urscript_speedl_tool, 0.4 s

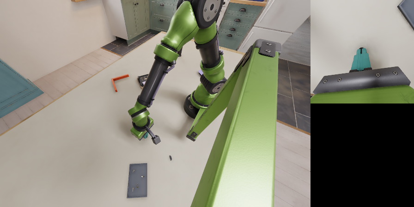R -54 518 179, 0 100 0, -61 0 -80, 3. Camera 1297, 0 81 59, 100 0 0

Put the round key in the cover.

speedl(in_tool([-0.034, -0.044, -0.072, 0.00, 0.00, 0.00]), a=5)
rq_move(255)
